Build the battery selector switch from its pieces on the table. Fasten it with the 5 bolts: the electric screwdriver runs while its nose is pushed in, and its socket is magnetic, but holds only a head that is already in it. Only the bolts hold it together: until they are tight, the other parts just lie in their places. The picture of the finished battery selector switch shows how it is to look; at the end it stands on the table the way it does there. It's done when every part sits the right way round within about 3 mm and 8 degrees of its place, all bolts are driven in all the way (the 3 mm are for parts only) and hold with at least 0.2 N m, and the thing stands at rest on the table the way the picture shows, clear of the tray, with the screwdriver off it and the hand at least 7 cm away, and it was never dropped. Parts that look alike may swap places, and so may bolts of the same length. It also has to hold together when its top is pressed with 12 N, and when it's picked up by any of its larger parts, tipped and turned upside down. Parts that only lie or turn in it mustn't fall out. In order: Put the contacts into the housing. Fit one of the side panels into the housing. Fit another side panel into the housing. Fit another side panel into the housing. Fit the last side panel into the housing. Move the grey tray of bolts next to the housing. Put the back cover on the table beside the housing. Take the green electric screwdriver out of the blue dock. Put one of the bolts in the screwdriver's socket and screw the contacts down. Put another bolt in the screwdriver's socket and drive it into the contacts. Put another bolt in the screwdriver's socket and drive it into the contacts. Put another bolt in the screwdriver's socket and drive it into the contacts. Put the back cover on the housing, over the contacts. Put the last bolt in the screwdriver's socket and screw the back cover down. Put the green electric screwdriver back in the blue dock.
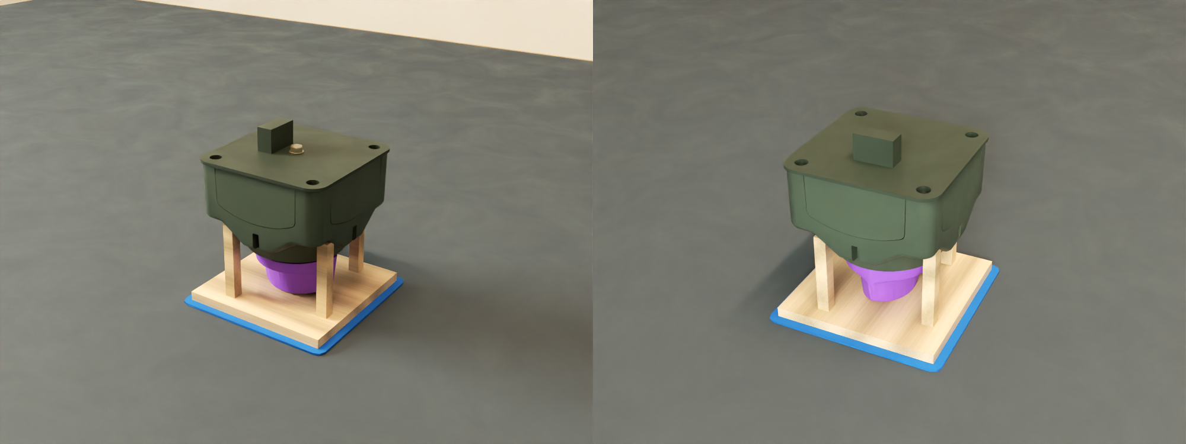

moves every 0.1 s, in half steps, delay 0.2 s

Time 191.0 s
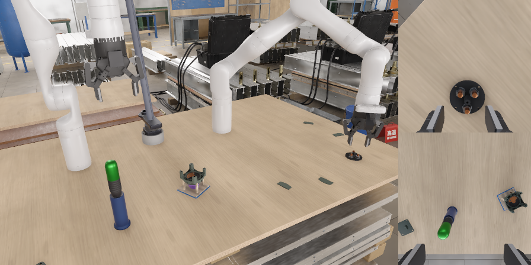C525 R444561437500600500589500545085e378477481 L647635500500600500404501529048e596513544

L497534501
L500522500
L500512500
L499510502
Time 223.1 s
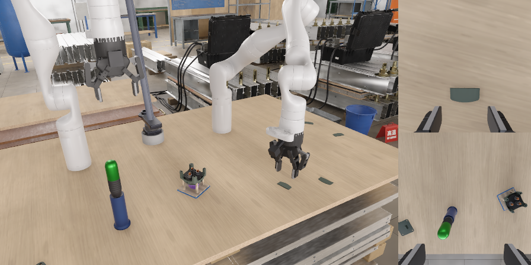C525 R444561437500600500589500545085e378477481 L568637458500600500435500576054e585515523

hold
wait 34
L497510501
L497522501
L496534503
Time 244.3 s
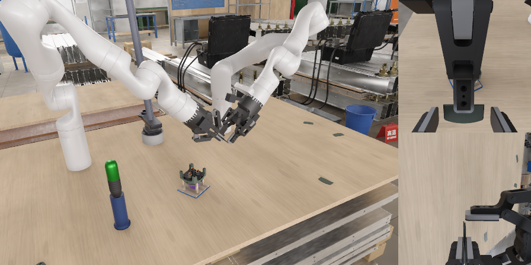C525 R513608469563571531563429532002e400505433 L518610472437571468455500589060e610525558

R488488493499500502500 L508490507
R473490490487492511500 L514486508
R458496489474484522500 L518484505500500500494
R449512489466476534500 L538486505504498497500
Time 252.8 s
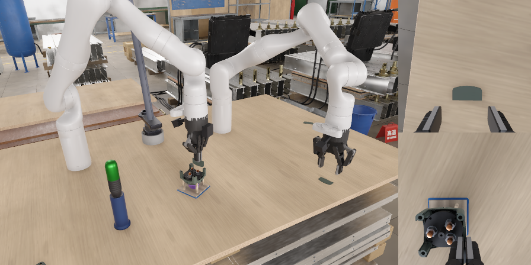C525 R494624464501600501559498581002e429500460 L605637462500600500437500578054e602525535

R500504500
R500504500
R500504500
R498504499
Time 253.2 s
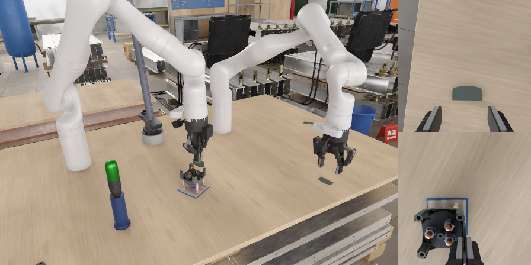C525 R495625465501600502559498581002e429500460 L605637462500600500437500578054e602525535

R498506499
R498508499
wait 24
R499504497
R499500497
R501498498
R501496498
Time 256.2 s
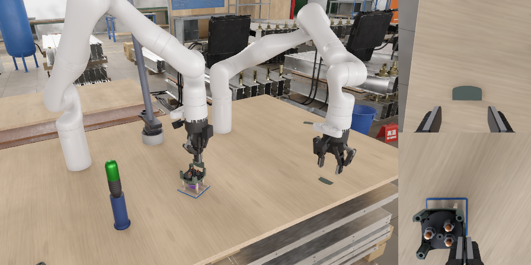C525 R495625465501600502559498581002e429500460 L605637462500600500437500578054e602525535

hold
hold
hold
hold
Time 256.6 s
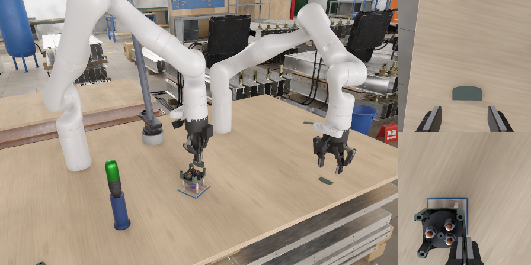C525 R495625464501600502559498581002e429500460 L605637462500600500437500578054e602525535

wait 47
R498500499
hold
R498502499
R500502500
R499504502
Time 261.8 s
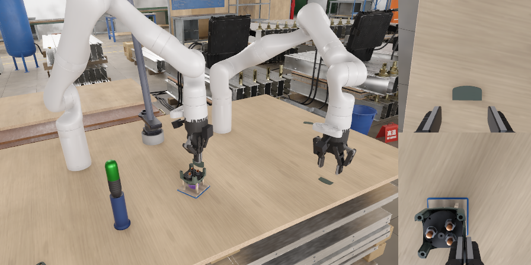C525 R494625464501600502559498581002e429500460 L605637462500600500437500578054e602525535

R499504502
R500504500
R500504500
R500506500
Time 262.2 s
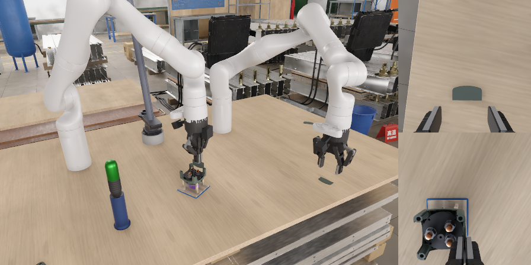C525 R494625464501600502559498581002e429500460 L605637462500600500437500578054e602525535

hold
hold
hold
hold
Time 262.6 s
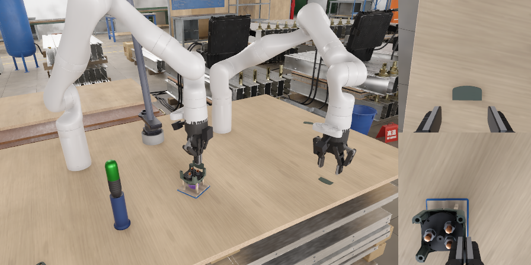C525 R494626464501600502559498581002e429501460 L605637462500600500437500578054e602525535

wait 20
R500502500
R500506500
R500510500
R500512500
R500512500e506500506
R497510501
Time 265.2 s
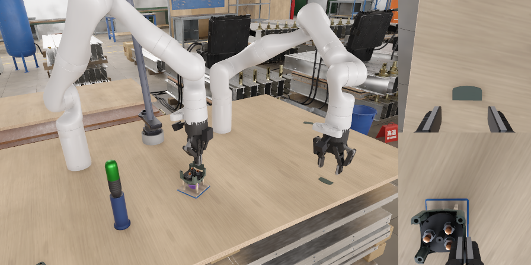C525 R494628464501600502559498581002e430501459 L605637462500600500437500578054e602525535

R497506501
R500504500
R500504500
hold
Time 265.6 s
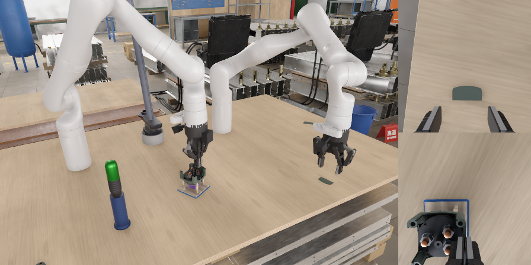C525 R494629464501600502559498581002e431501460 L605637462500600500437500578054e602525535

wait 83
R500500500500500500514 L500502500
L497512501
L496526503500502500500
R500498500500500500495 L494538503
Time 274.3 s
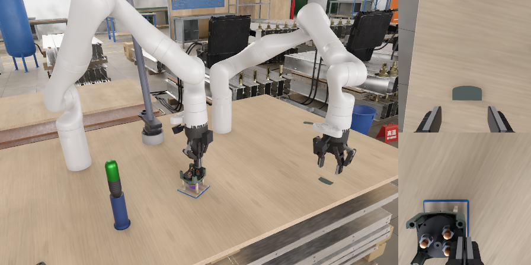C525 R494630464501600502559498581002e431502460 L605637462500600500437500578054e602525535

R497496496 L496540503500502500500e512524495
R499490497 L497534501
R501486498 L499524502
R502478501 L500514500
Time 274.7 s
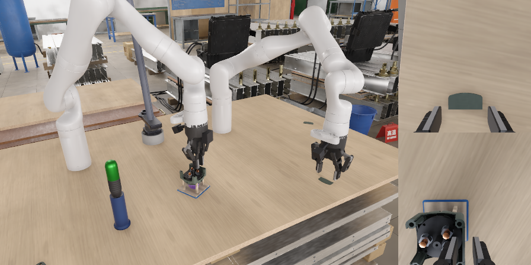C525 R494629464501600502559498581014e431501460 L604644463500600500438500579054e603529533

R498474499 L498512499
R501482498 L500506500
R500494500 L500504500
L500502500
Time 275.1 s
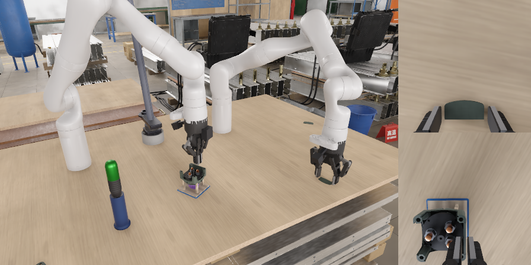C525 R494625464501600502559498581006e429500461 L604648463500600500438500579054e604531533

L500502500
L500502500500500500485
hold
hold
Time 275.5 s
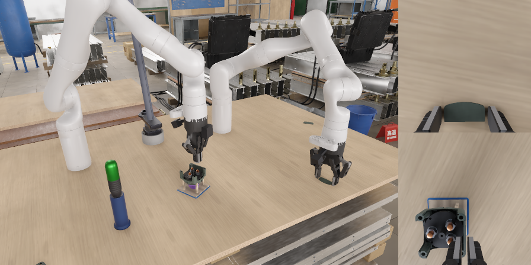C525 R494624464501600502559498581006e429499461 L604649463500600500438500579054e604531532

hold
hold
hold
hold
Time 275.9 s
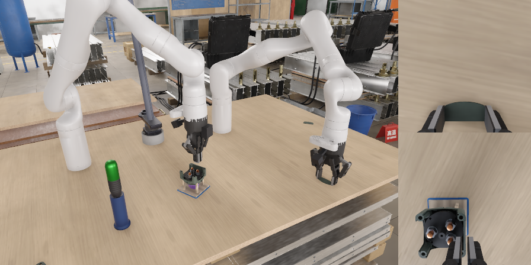C525 R494624464501600502559498581006e429499461 L604648463500600500438500579046e604531532

L497502501500500500490
hold
hold
L500502500
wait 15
R501498498500500500508
R503486499504504493500 L500498500
R507470499509512484500 L500494500
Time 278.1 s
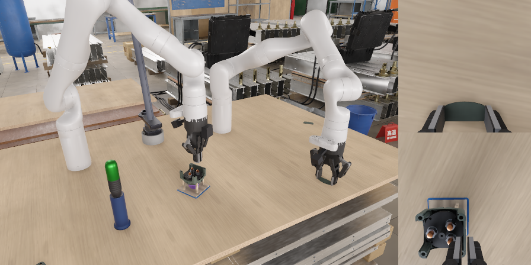C525 R494624464501600502559498581006e429499461 L604648463500600500438500579046e604531532

R512456499513518475500 L500486500
R516448500520522468500 L500474500500498500500
R518446501526526464500 L488462501498484504500
R520446502530528462500 L471452503495466509500
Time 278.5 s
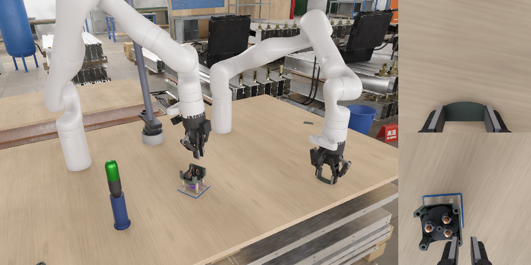C525 R496619464511599506564488576014e421496459 L604647463500600500438500579046e604531533

R522448505533528461500 L454454505496454512500
R525450504534526462500 L445458504497446514500
R530460507531522467500 L437466507499442518500e488468523
R534474509529518472500 L439468508499440518500
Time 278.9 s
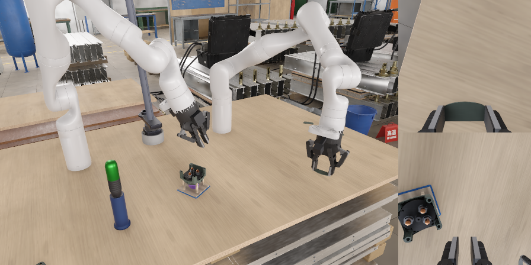C525 R500607465543588521569453554014e399492449 L597637463494600497420497560046e600521537

R533488511523514478500 L437472507500440521500
R527502508518510483500 L437474502502440522500
R519508508513504489500e494540449 L443478505504440522500
R510508503 L444478506506440523500
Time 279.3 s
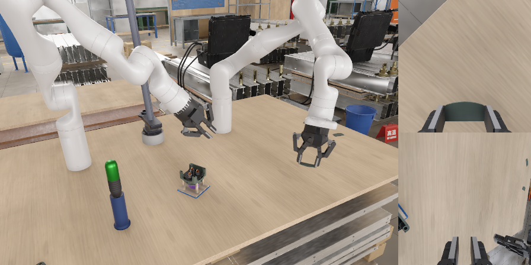C525 R506602466559575529566434537014e394497440 L585631465485599492404487526046e597516540

R507504504 L446478507508438523500
R504504502 L445478509510440524500
R502504501 L443480508510442524500
R502504501 L444482506511442526500e490482518
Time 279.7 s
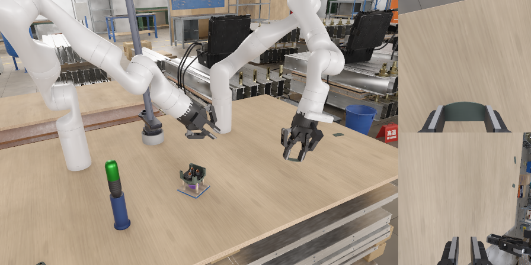C525 R509603468563571532563429532014e394502433 L573627466474596487406472481046e594510544

L443484505514442528500
L443482505515442526500
L443480505517444527500
L442480507519446528500e491488513
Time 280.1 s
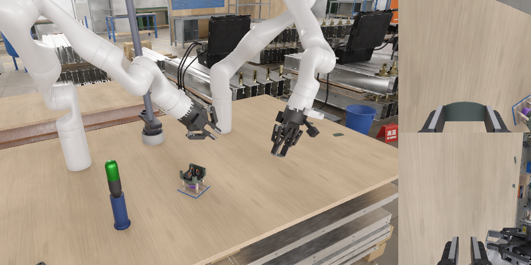C525 R509604468563571532563429532014e395503433 L560622467462591481434459437046e589504547

L442482507520446531500
L440482506521446529500
L440482506524448531500
L437482507525450534500
